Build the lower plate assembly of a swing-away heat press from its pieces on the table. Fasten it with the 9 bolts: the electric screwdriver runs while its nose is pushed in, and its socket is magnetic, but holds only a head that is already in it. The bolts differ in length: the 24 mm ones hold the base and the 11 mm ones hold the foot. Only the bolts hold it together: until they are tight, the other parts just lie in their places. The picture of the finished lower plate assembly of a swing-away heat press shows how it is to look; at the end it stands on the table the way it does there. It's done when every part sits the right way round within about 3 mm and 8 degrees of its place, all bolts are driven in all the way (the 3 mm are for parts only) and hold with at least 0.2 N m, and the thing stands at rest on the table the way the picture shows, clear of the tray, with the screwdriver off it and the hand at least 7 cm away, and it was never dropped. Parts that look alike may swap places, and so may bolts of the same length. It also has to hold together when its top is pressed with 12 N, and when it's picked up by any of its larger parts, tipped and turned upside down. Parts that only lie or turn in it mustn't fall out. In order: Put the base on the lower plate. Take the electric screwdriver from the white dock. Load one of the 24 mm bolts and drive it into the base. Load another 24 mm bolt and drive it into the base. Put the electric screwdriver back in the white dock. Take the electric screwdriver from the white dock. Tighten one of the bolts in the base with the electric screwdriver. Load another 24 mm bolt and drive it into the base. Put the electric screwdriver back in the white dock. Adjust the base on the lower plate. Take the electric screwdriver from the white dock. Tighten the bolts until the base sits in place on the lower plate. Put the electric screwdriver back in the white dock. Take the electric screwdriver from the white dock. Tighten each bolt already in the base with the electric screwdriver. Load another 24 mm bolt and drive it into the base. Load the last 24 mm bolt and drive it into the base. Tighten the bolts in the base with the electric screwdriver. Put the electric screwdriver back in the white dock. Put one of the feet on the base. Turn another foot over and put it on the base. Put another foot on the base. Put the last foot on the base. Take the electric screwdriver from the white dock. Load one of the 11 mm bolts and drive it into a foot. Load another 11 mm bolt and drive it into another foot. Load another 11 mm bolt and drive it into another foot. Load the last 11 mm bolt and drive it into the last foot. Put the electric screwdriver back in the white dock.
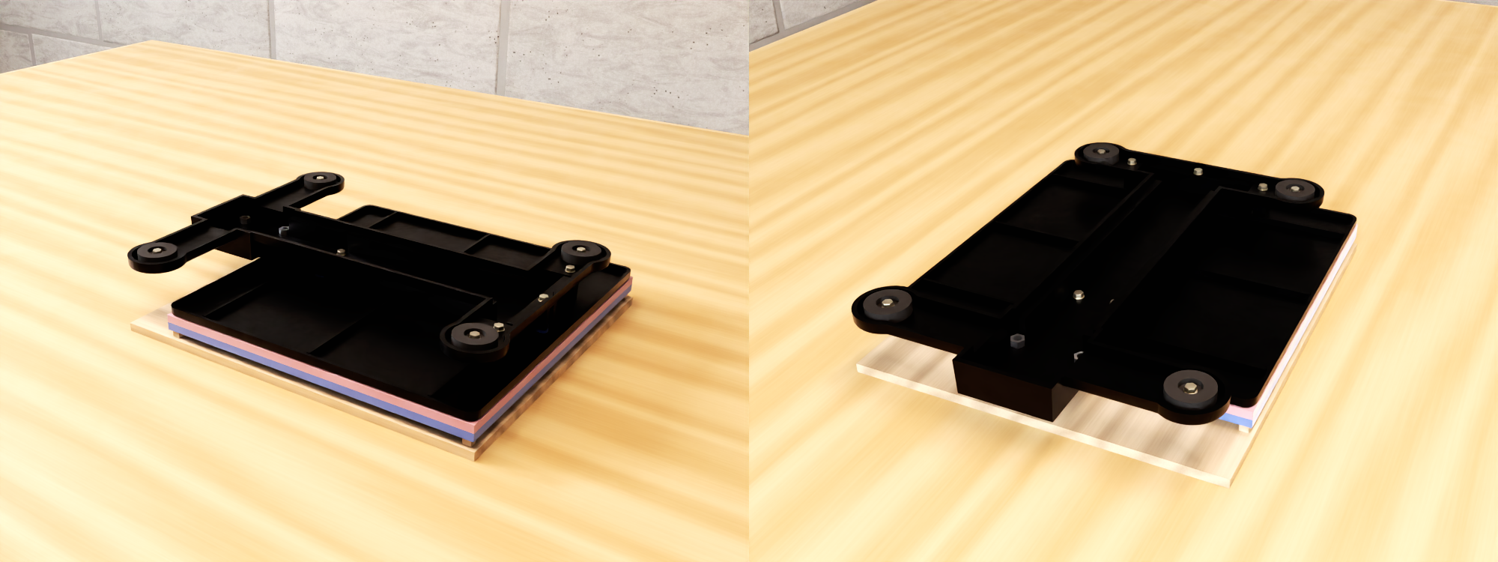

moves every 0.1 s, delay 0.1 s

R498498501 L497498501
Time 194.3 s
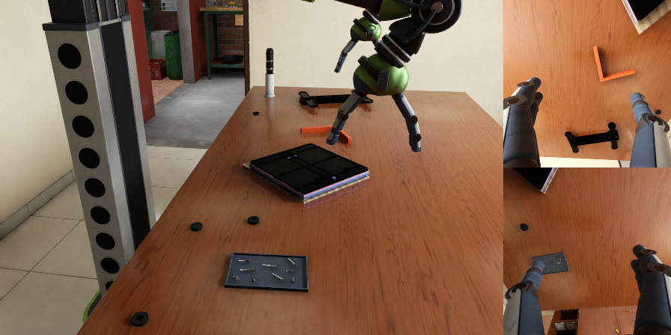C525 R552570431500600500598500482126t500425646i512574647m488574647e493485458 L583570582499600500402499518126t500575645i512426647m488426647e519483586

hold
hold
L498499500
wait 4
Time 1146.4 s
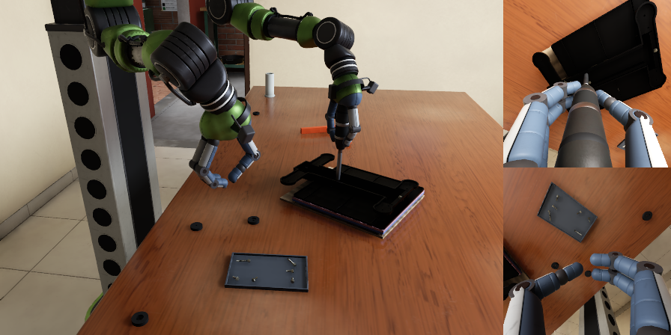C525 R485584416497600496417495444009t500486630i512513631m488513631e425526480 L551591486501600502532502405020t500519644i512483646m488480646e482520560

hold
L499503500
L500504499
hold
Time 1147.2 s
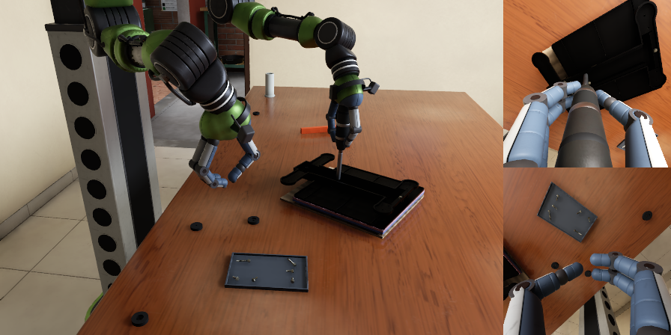C525 R485584416497600496417495444009t500486630i512513631m488513631e425526480 L551591486500600503532503405020t500518644i512483646m488480646e483519559

hold
hold
hold
L498504501
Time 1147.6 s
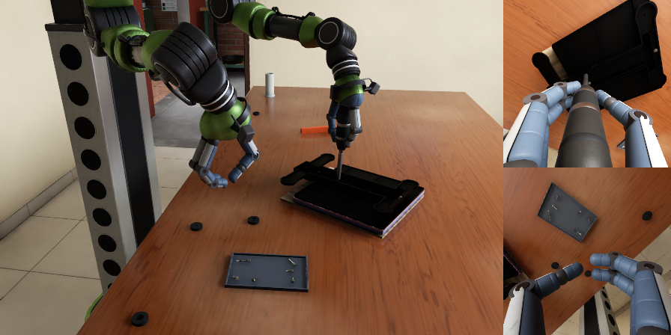C525 R485584416497600496417495444009t500486630i512513631m488513631e425526480 L551591486500600503532503405020t500518644i512483646m488480646e483519559

hold
hold
Lm500527488
hold
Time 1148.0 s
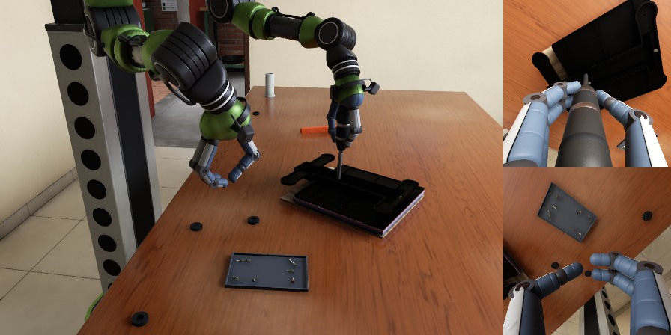C525 R485584416497600496417495444009t500486630i512513631m488513631e425526480 L551591486500600503532503405020t500518644i512483646m488480646e483519559

hold
hold
L499503500
L500503499
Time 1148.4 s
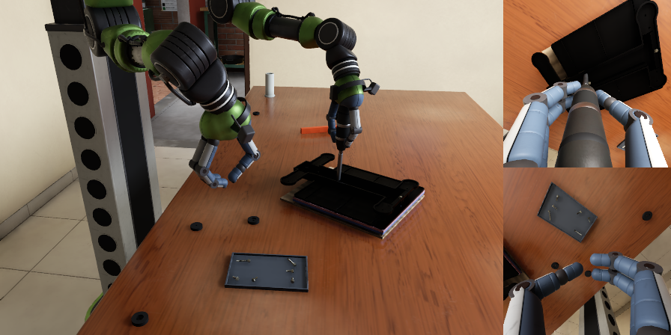C525 R485584416497600496417495444009t500486630i512513631m488513631e425526480 L551591486500600503532503405020t500518644i512483646m488480646e483519559

L501503498
hold
hold
L500503499
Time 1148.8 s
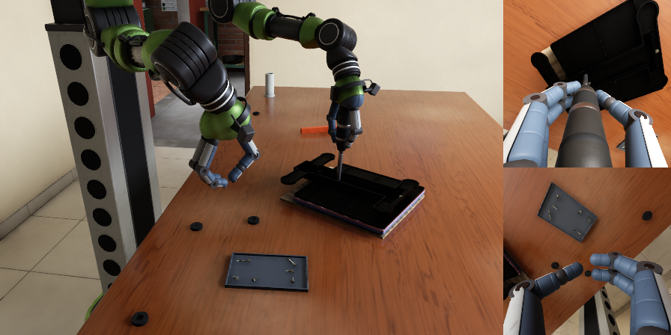C525 R485584416497600496417495444009t500486630i512513631m488513631e425526480 L551592486500600503532503405020t500518644i512482646m488480646e484519558

Lm500528488
hold
hold
hold
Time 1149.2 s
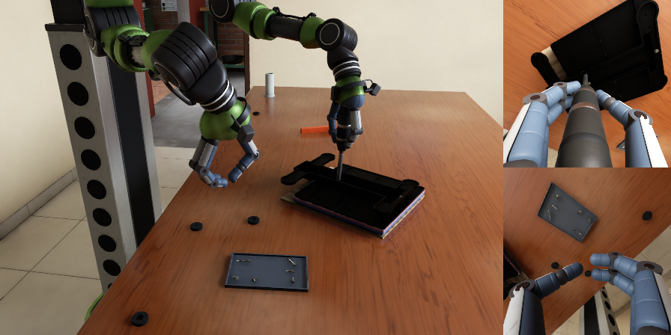C525 R485584416497600496417495444009t500486630i512513631m488513631e425526480 L552592485500600503532503405020t500518644i512482646m488480646e484519558

hold
hold
hold
hold
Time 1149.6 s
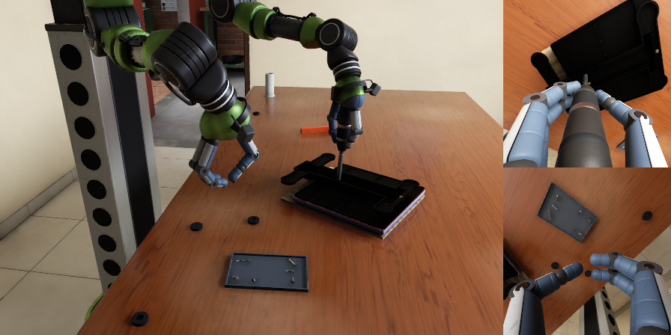C525 R485584416497600496417495444009t500486630i512513631m488513631e425526480 L552592485500600503532503405020t500518644i512482646m488480646e484519558

hold
hold
hold
hold
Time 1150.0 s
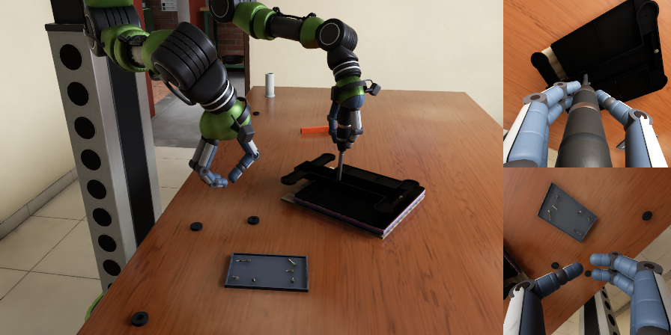C525 R485584416497600496417495444009t500486630i512513631m488513631e425526480 L552592485500600503532503405020t500518644i512482646m488480646e484519558

L500503499
L501503499
L501503498
hold
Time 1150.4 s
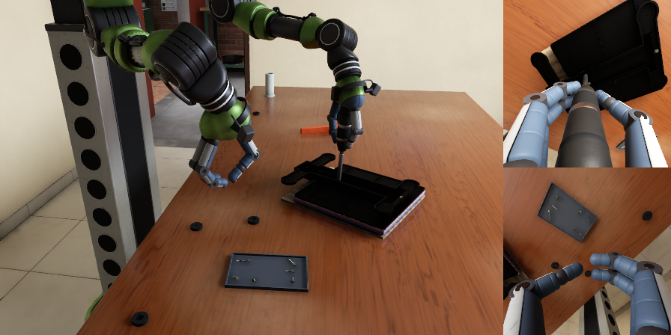C525 R485584416497600496417495444009t500486630i512513631m488513631e425526480 L552592485500600503532503405020t500518644i512482646m488480646e484519558

L501503498
L501503499
L501503499498500499500
hold
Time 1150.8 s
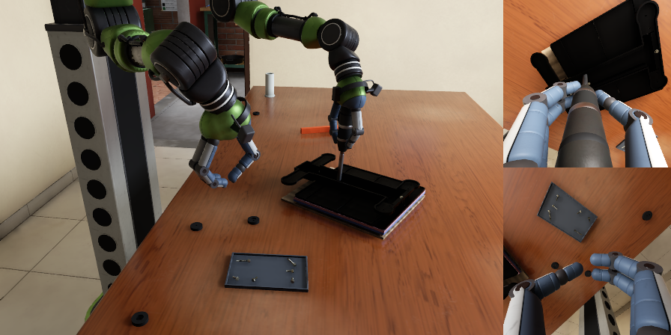C525 R485584416497600496417495444009t500486630i512513631m488513631e425526480 L552592485499600503532503405020t500518644i512482646m488479646e485518557

hold
hold
hold
hold
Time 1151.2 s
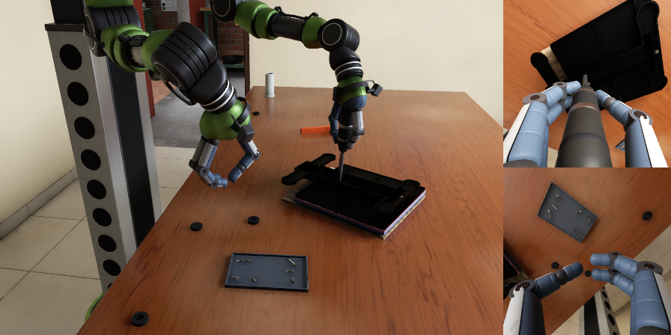C525 R485584416497600496417495444009t500486630i512513631m488513631e425526480 L552592485499600503533503406020t500518644i512482646m488479646e485518557

hold
hold
hold
hold
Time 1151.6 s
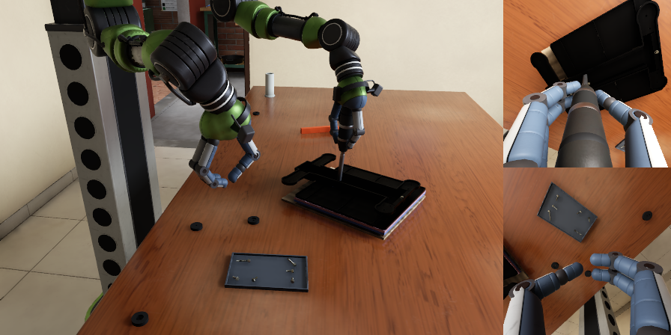C525 R485584416497600496417495444009t500486630i512513631m488513631e425526480 L552592485499600503533503406020t500518644i512482646m488479646e485518557

Lm500529487
Lt500471484
hold
L500503499
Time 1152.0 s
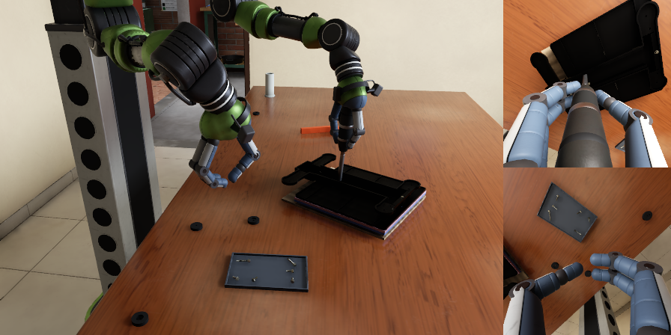C525 R485584416497600496417495444009t500486630i512513631m488513631e425526480 L552592485499600503533503406020t500518644i512482646m488479646e485518557

L501504499
L501503498
hold
L501503499
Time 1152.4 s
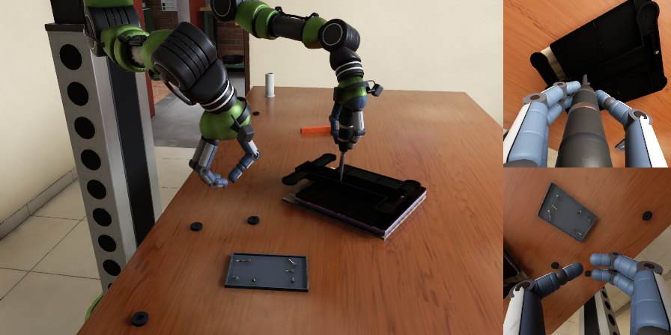C525 R485584416497600496417495444009t500486630i512513631m488513631e425526480 L553592484499600503533503406020t500518644i512482646m488479646e486518557

hold
hold
hold
hold
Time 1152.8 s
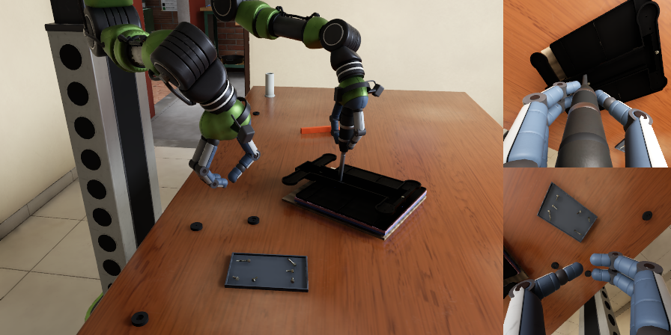C525 R485584416497600496417495444009t500486630i512513631m488513631e425526480 L553592484499600503533503406020t500518644i512482646m488479646e486518556

hold
hold
hold
hold
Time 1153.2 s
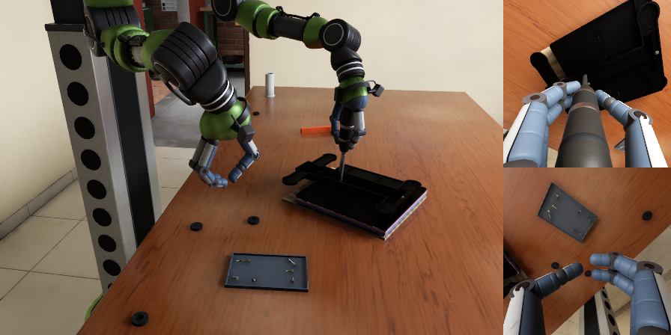C525 R485584416497600496417495444009t500486630i512513631m488513631e425526480 L553592484499600503533503406020t500518644i512482646m488479646e486518556

hold
Lm500530487
Li500525489
hold
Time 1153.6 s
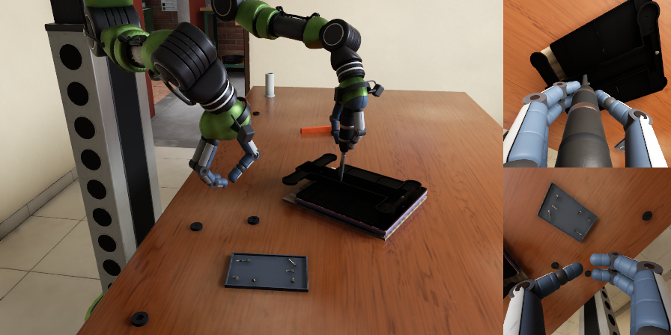C525 R485584416497600496417495444009t500486630i512513631m488513631e425526480 L553592484499600503533503406020t500518644i512482646m488479646e486518556

hold
L500502498
L501499498
L502494497
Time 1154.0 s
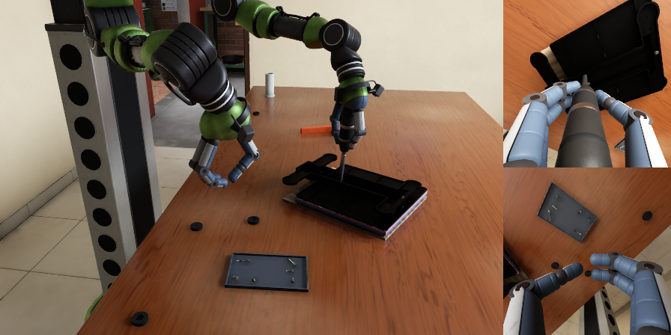C525 R485584416497600496417495444009t500486630i512513631m488513631e425526480 L553592484499600503533503406020t500518644i512482646m488479646e486518556

L501488498
L501481498
L501474497
L500473498
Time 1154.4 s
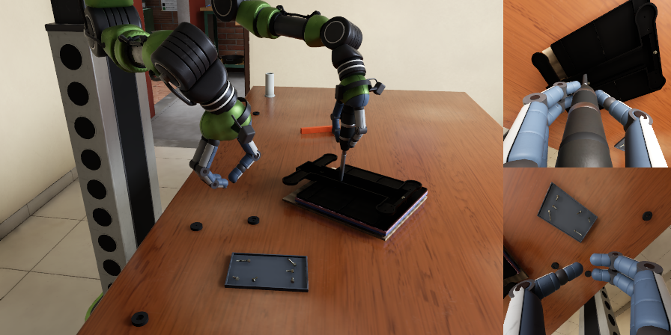C525 R485584416496600496417495444009t500486630i512513631m488513631e425526480 L554588483499600503532503405020t500518644i512483646m488480646e485518557

L499480501
hold
hold
L500497501
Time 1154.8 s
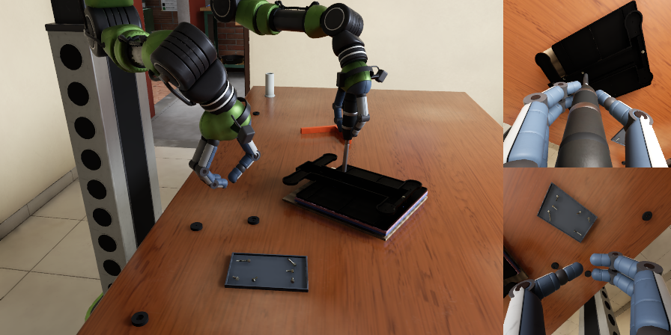C525 R485584416497600496417495444009t500486630i512513631m488513631e425526480 L554583483500600502532501405020t500519644i512483646m488480646e485518557

hold
L499498501
hold
hold
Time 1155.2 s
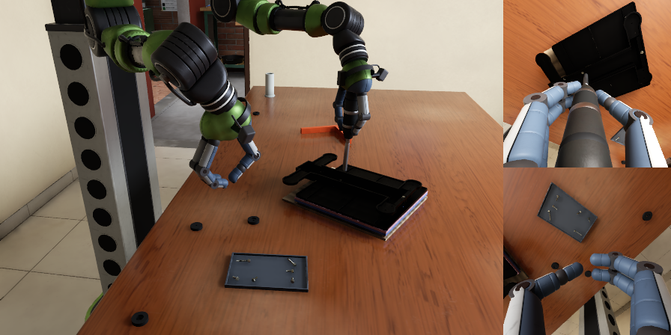C525 R485584416497600496417495444009t500486630i512513631m488513631e425526480 L554582483500600502532501405020t500519644i512483646m488480646e485518557

hold
hold
hold
hold
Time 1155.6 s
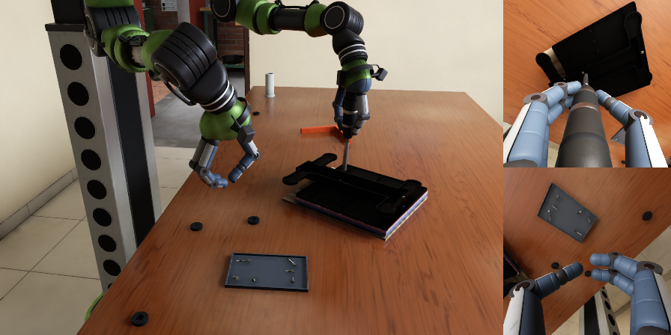C525 R485584416497600496417495444009t500486630i512513631m488513631e425526480 L554582483500600502532502405020t500519644i512483646m488480646e485518557

hold
Li500523490
hold
hold
hold
hold
hold
hold
hold
hold
hold
hold
hold
hold
hold
Lm500529486
hold
hold
hold
hold
hold
hold
hold
hold
hold
hold
hold
hold
hold
hold
hold
hold
hold
hold
hold
hold
hold
hold
hold
hold
hold
hold
hold
hold
hold
hold
hold
hold
hold
hold
hold
hold
hold
hold
hold
hold
hold
hold
hold
Lm500530486
hold
hold
hold
hold
hold
hold
hold
hold
hold
hold
Lt500471485
hold
hold
hold
hold
hold
hold
hold
hold
hold
hold
hold
hold
hold
hold
hold
hold
hold
hold
hold
Lt500470484
hold
hold
hold
hold
hold
Lm500530485
hold
hold
hold
hold
hold
hold
hold
hold
hold
hold
hold
hold
hold
hold
hold
hold
hold
hold
hold
hold
hold
hold
hold
hold
hold
hold
hold
hold
hold
hold
hold
hold
hold
hold
hold
hold
hold
hold
hold
Lt500471485
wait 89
Li500522491
hold
Lm500530484
Li500522490
hold
hold
hold
hold
hold
hold
hold
hold
hold
hold
hold
hold
hold
hold
hold
hold
hold
hold
hold
hold
hold
hold
hold
hold
hold
hold
hold
Lm500530485
hold
hold
hold
hold
hold
hold
hold
hold
hold
hold
hold
hold
hold
hold
hold
hold
hold
hold
hold
hold
hold
hold
hold
hold
hold
hold
hold
hold
hold
hold
hold
hold
hold
hold
hold
hold
hold
hold
hold
hold
hold
hold
hold
hold
hold
hold
hold
hold
hold
hold
hold
hold
Li500523490
hold
hold
hold
hold
hold
hold
hold
hold
hold
hold
hold
hold
hold
hold
hold
hold
hold
hold
hold
hold
hold
hold
hold
hold
L498499500
L496500499
L493502498
L490504497
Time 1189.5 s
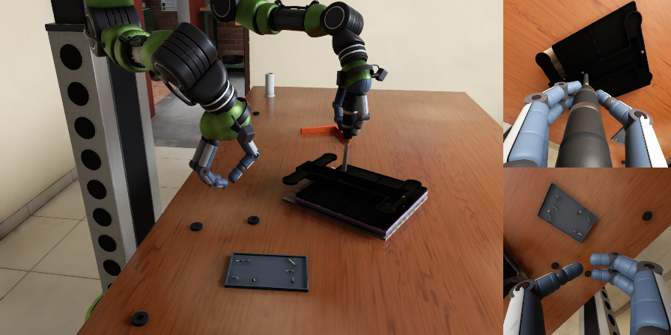C525 R485584416497600496417495444009t500486630i512513631m488513631e425526480 L554583483500600502532501405020t500519645i512483646m488480646e484519557

L488505497
L487505496
L489503497
L492501498
